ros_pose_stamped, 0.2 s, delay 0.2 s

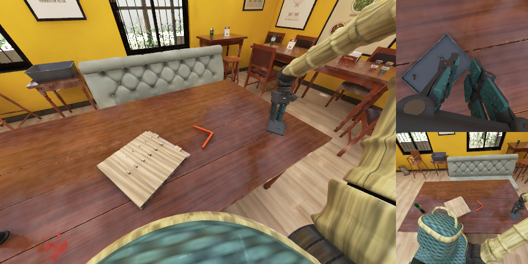R 643 -580 83, -30 6 -95, 18 98 1, 20. Base. Camera 131 -18 551, 71 -14 -69, -20 -98 0
pose: {position: {x: 0.6427, y: -0.5795, z: 0.0829}, orientation: {x: -0.090, y: -0.984, z: -0.017, w: 0.154}}
gripper: {position: 0.0203}
base: {forward: 0.0000, left: 0.0000, turn_left: 0.000}

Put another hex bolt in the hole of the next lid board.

pose: {position: {x: 0.6465, y: -0.6683, z: 0.0667}, orientation: {x: -0.041, y: -0.994, z: -0.005, w: 0.098}}
